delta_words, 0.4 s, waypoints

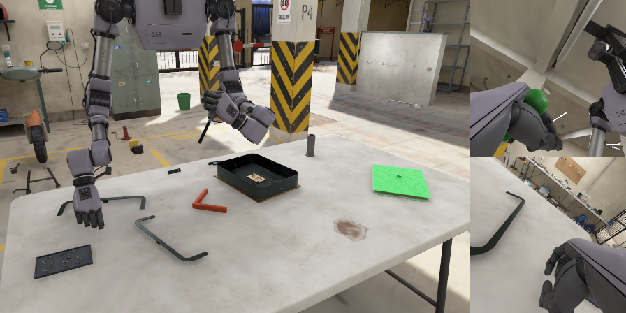R -443 607 936, 0 100 0, 44 0 -90, 1, tips 16 35 108, 22 58 109, 5 44 74, -11 40 66, -27 38 59. L -112 234 1178, -89 -19 41, 12 78 62, 5, tips 16 -18 127, 19 -33 115, 5 -43 77, -11 -39 75, -26 -36 72. Base. Camera 641, 0 37 93, 100 1 0

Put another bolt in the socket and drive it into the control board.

R up 1 near 1 open 1t500500500i500499500m500500499r500500500l500500499 L up 1 near 1 tipaway 0 close 5t500494499i500502498m500501497r500499491l499499487 B563412499
